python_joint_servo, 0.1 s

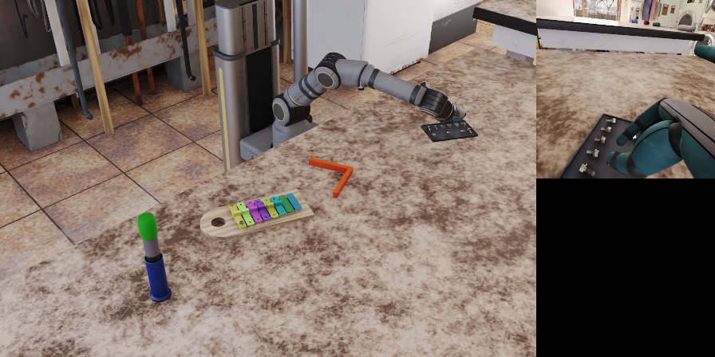R joints 5 37 24 66 38 74 -37, 497 245 53, -51 35 -78, 57 82 0, 4, tips 13 27 104, 13 51 105, 5 36 62. Torso joints 261. Base. Camera 1343 -1180 967, -63 52 -58, 66 75 -3
arm.servo_j([0.083, 0.637, 0.424, 1.154, 0.661, 1.289, -0.650])
arm.gripper.move(0.004)
arm.move_thumb(0.013, 0.027, 0.104)
arm.move_index(0.013, 0.051, 0.105)
arm.move_middle(0.005, 0.036, 0.062)
torso.move(0.261)
base.move(0.000, 0.000, 0.000)

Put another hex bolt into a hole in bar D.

arm.servo_j([0.086, 0.638, 0.426, 1.158, 0.666, 1.288, -0.653])
arm.move_thumb(0.012, 0.028, 0.104)
arm.move_index(0.013, 0.052, 0.105)
